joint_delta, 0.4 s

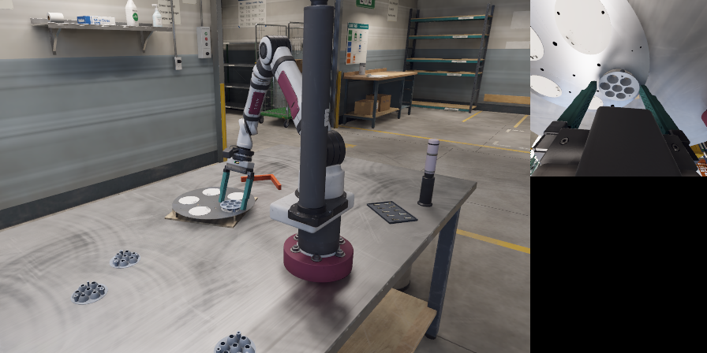R joints 22 40 109 16 48 28, 358 -63 46, 1 33 -94, -100 -7 -3, 80. Camera -425 704 510, 61 -72 -33, -77 -64 -1

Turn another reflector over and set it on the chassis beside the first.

R500490501493509504500
